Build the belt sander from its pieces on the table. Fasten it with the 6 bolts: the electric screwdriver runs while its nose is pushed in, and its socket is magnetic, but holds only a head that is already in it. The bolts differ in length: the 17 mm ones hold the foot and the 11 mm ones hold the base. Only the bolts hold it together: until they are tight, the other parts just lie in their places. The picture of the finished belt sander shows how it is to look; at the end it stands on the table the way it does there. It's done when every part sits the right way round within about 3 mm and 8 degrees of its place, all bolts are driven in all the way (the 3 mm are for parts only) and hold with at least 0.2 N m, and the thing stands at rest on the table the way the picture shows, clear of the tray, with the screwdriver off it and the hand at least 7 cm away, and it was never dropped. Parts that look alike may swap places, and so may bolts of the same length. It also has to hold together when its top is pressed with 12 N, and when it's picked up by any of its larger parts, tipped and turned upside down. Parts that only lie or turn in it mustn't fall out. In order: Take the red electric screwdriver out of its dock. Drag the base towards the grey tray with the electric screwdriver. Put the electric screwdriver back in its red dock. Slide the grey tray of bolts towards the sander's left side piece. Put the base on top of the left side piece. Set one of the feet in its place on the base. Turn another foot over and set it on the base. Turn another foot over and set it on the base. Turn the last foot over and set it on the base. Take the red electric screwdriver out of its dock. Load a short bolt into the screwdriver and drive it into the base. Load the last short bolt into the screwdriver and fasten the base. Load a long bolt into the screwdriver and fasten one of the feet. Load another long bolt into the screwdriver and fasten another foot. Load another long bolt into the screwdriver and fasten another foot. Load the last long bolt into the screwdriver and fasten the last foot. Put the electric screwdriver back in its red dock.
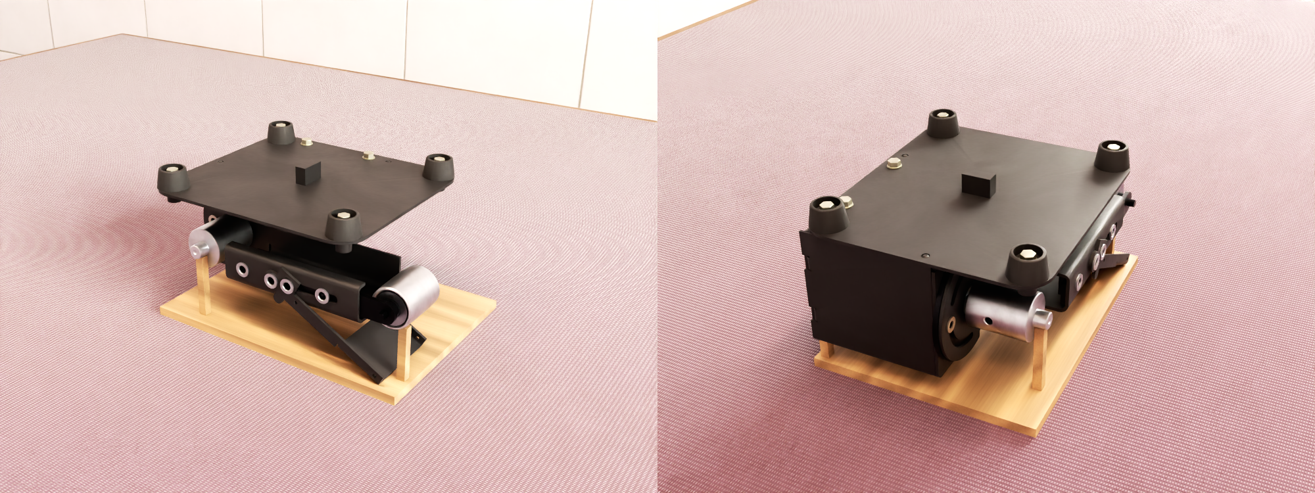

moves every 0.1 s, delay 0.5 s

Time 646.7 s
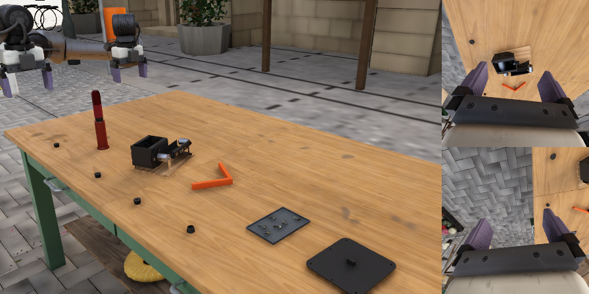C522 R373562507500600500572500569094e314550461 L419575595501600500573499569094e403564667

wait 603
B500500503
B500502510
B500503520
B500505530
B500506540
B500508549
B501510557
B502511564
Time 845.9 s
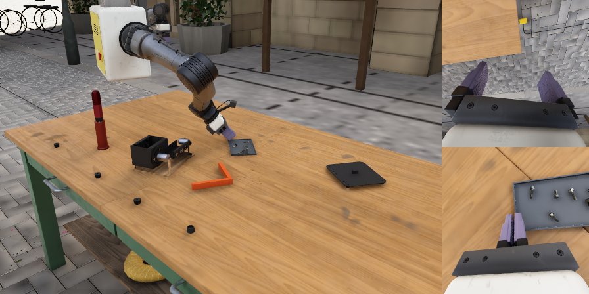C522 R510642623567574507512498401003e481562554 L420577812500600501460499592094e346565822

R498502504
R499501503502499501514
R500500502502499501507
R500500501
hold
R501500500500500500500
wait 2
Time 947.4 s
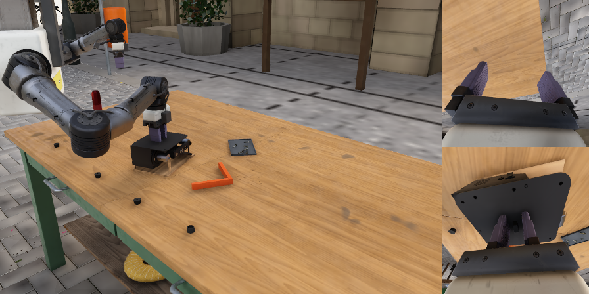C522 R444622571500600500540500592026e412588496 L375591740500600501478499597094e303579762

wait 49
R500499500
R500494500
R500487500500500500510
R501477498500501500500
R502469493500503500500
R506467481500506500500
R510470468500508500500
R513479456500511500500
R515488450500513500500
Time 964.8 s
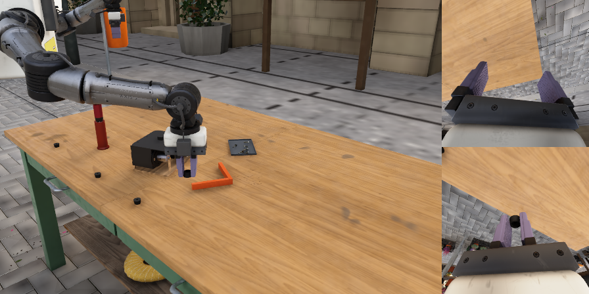C522 R479605468500600501600500497019e398546481 L375557740500600501478499597094e303544763

hold
hold
hold
hold
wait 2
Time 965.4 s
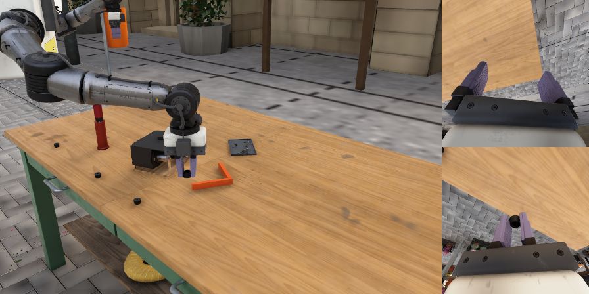C522 R479605468500600501600500497019e398546481 L375556740500600501478499597094e303544763

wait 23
R500500503
R499500511500498500500
R498499523500495500500
R497499538500491500500
R496499549500488500500
R495498555500485500500
R495496556500484501500
R495496555500482501500
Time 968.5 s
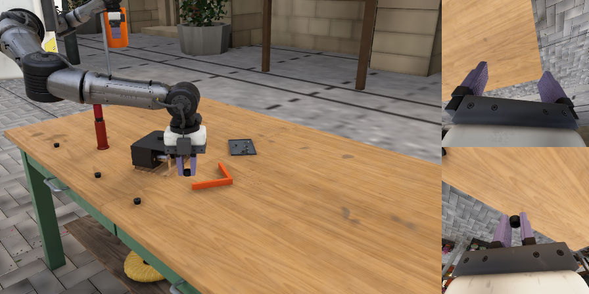C522 R478604472500600501600500501019e397546480 L375556740500600501478499597094e303544763

R495496555501481500500
R495496555501479500500e509501506
R494495555500479500500
R495495555500478500500
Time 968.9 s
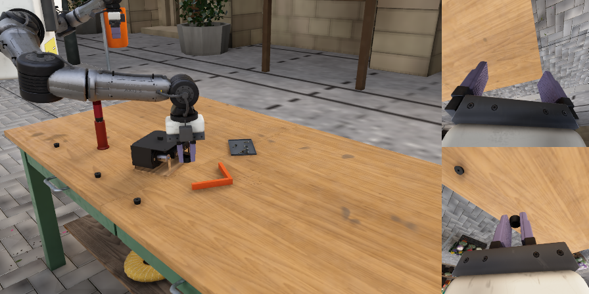C522 R476604493500600500598500520019e396546479 L375556740500600501478499597094e303544763

R495497555500478500500
R495499555500478501500
R496499556500478501500
R496498557501479500500
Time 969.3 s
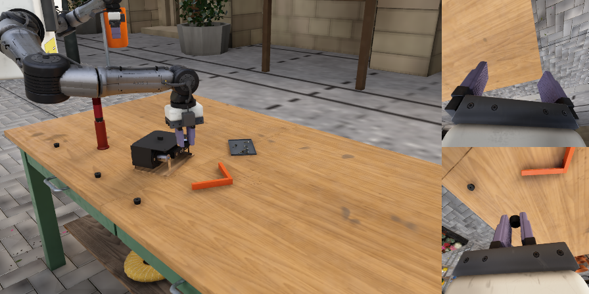C522 R473602516500600500588500547019e399547482 L375556740500600501478499597094e303544763

R495498557501480500500
R494501555500481500500e523507526
R495506554500482500500
R495511552500483500500
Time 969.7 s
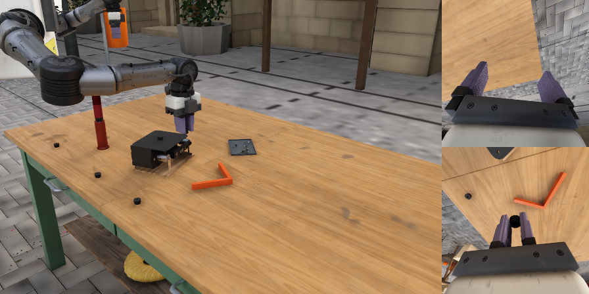C522 R471601539499600500569501572019e406551488 L375556740500600501478499597094e303544763

R494517549500485500500
R495524540500488500500
R497527528500491500500
R498521514500495500500
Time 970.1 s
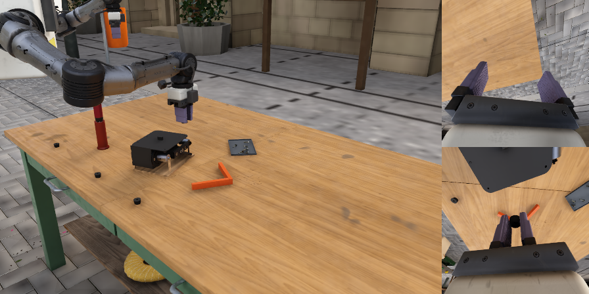C522 R469601562500600500547500588019e415554499 L375556740500600501478499597094e303544763

R499512505
R500506501
R500503501
hold
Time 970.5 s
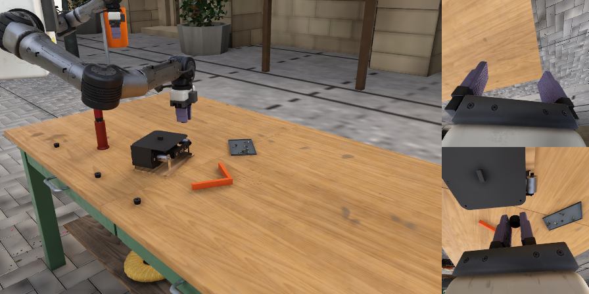C522 R467610578500600500530501595019e421561510 L375556740500600501478499597094e303544763

hold
hold
hold
hold
